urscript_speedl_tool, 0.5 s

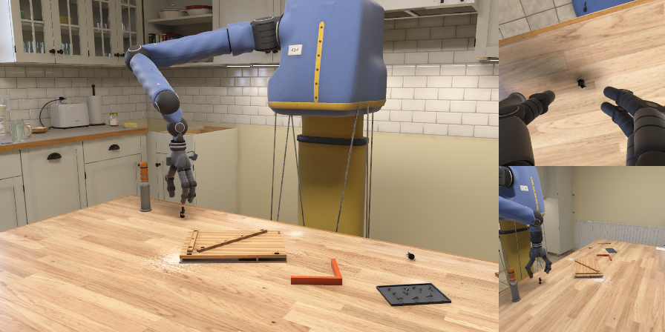R -267 434 1671, 0 100 0, 64 0 -77, 84, tips 0 -60 177, 15 48 178, -15 46 178. Base. Camera 523, 0 19 98, 100 0 0

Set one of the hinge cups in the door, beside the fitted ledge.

speedl(in_tool([-0.002, 0.003, 0.024, 0.00, 0.00, -0.08]), a=5)
rq_move(182)
set_thumb([0.000, 0.034, 0.000])
set_index([0.000, -0.036, 0.000])
set_middle([0.000, -0.035, 0.000])
set_base([0.000, 0.000, 0.000])
